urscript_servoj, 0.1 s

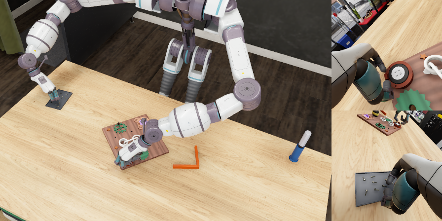R joints 51 74 -53 79 -60 63 102, 551 -562 785, -15 4 -99, 42 91 -2, 3, tips 24 41 133, 27 75 135, 9 54 93. L joints 91 37 -99 90 56 -36 35, 756 50 791, -4 -4 -100, -82 58 1, 15, tips 24 -33 134, 26 -82 135, 9 -55 92. Torso joints 502. Base. Camera 1550 543 2149, -64 -26 -72, -43 90 5
servoj([0.8881, 1.2907, -0.9334, 1.3727, -1.0445, 1.0975, 1.7825]) # right
rq_move(248) # right
set_thumb([0.024, 0.041, 0.133]) # right
set_index([0.027, 0.075, 0.135]) # right
set_middle([0.009, 0.054, 0.093]) # right
servoj([1.5893, 0.6413, -1.7348, 1.5693, 0.9757, -0.6250, 0.6027]) # left
rq_move(223) # left
set_thumb([0.024, -0.033, 0.134]) # left
set_index([0.026, -0.082, 0.135]) # left
set_middle([0.009, -0.055, 0.092]) # left
set_torso([0.502])
set_base([0.000, 0.000, 0.0000])

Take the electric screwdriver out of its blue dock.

rq_move(249) # right
set_index([0.026, 0.075, 0.135]) # right
servoj([1.6069, 0.6531, -1.7264, 1.5938, 0.9904, -0.6464, 0.5998]) # left
set_thumb([0.025, -0.033, 0.134]) # left
set_base([0.000, 0.000, 0.0001])
